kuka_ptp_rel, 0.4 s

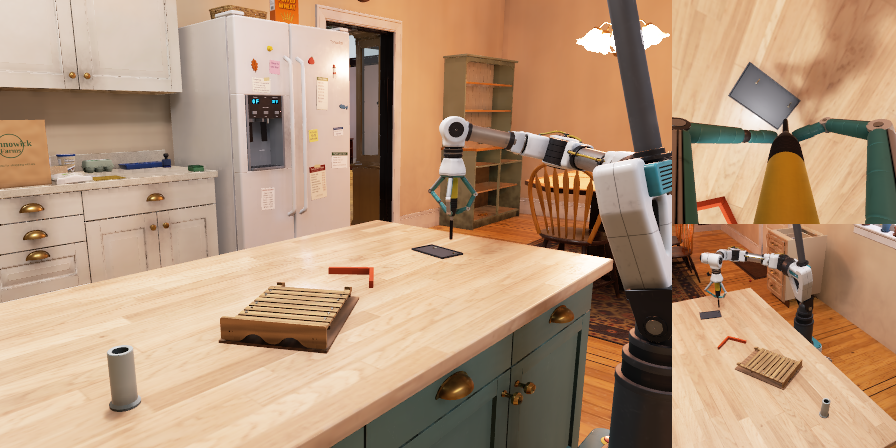R joints 111 39 -83 82 -88 102 48, 648 -162 119, 1 -2 -100, -100 9 -1, 20, tips 0 -15 166, 16 9 166, -14 8 166. Torso joints 170. Base. Camera -245 1261 446, 69 -70 -20, -71 -70 -1

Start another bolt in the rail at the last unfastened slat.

PTP_REL {A1 -2.58, A2 1.24, A3 -0.69, A4 0.87, A5 -1.35, A6 -2.38, A7 13.91}
GRIP(4.8)
SET_index({index_x -0.1, index_y 0.2, index_z 1.0})
